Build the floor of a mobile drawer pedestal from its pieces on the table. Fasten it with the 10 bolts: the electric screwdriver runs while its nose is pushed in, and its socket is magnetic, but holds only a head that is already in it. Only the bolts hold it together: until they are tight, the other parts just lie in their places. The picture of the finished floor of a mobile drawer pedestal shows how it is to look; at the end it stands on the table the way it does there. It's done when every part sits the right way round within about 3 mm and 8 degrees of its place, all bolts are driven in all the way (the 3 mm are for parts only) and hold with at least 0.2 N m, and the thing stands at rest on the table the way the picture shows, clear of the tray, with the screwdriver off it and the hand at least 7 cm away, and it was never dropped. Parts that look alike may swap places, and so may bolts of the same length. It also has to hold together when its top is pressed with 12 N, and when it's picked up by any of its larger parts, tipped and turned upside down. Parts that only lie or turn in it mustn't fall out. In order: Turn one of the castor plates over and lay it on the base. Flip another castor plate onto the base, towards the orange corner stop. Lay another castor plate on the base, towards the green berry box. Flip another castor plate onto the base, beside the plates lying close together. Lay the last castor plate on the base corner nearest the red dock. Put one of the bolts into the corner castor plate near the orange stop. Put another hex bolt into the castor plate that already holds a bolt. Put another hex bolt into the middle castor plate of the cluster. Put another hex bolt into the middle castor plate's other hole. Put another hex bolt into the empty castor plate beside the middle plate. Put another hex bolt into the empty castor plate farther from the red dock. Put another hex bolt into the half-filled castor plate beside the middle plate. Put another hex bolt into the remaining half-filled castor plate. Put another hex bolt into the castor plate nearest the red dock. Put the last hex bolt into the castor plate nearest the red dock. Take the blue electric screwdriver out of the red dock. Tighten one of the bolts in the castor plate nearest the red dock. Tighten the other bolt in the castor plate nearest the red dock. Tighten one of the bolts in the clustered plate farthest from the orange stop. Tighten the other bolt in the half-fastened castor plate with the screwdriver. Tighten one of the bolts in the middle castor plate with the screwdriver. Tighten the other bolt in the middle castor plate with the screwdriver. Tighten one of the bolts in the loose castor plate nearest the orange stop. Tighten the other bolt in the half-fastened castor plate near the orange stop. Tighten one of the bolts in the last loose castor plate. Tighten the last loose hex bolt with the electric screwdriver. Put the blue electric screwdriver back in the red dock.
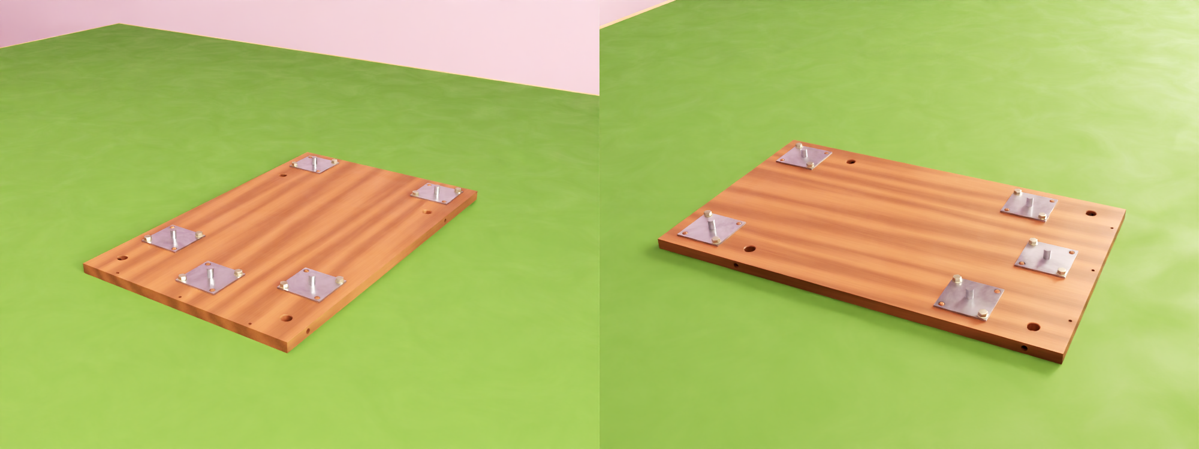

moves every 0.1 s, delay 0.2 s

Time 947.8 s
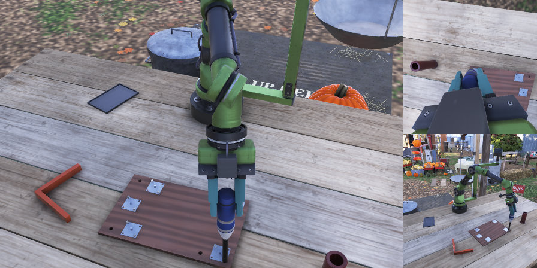C539 R509639365503593464400504502034e506568461

R473506501499500483500
R473507501499500483500
R475508501500500485500
R479507501500500487500
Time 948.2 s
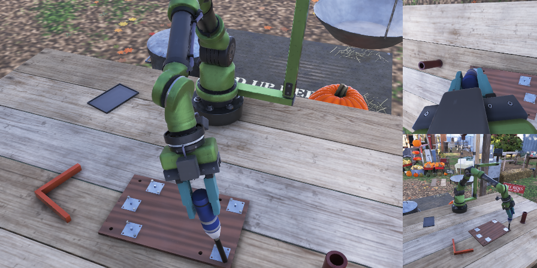C539 R499640365525590464404527502034e494570461

R486503501500500492500
R493497500
R499492500
R502488500500500501500
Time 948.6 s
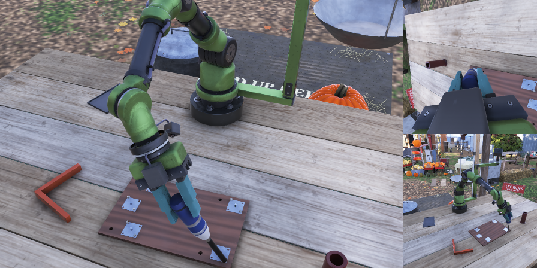C539 R492642365539584464410543502034e484575460

R509487503500498506500
R519486506500495513500
R527487511500493518500
R529489515500492521500
